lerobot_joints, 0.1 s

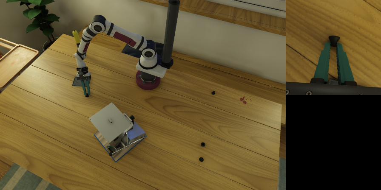R joints 68 52 99 34 53 29, 272 -319 17, 46 28 -84, 50 -87 -1, 13. Camera 768 315 1054, -51 -23 -83, -41 91 -1
{"j1.pos": 67.6, "j2.pos": 51.8, "j3.pos": 99.1, "j4.pos": 33.6, "j5.pos": 52.8, "j6.pos": 29.2, "grip.pos": 16}

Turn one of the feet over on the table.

{"j1.pos": 67.6, "j2.pos": 51.8, "j3.pos": 99.1, "j4.pos": 33.6, "j5.pos": 52.8, "j6.pos": 29.2, "grip.pos": 47}
